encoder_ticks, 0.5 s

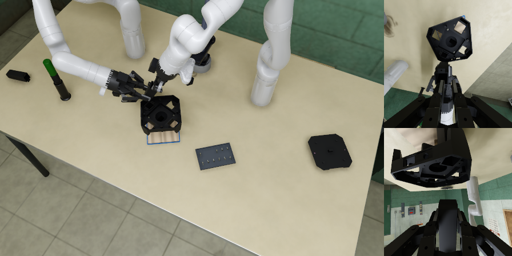R joints -33 52 -53 111 -36 48 119, 396 -56 976, -26 88 -41, -97 -24 10, 29. L joints 34 13 7 95 -27 63 -122, 406 10 1077, 0 -42 -91, 97 24 -11, 14. Camera 1017 433 1987, -47 -22 -85, -43 90 1
1673,2644,1449,3310,1635,2594,3405,29,2435,2197,2127,3131,1744,2761,660,14

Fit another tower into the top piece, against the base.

1673,2644,1449,3310,1635,2594,3405,19,2436,2198,2125,3137,1740,2751,664,14
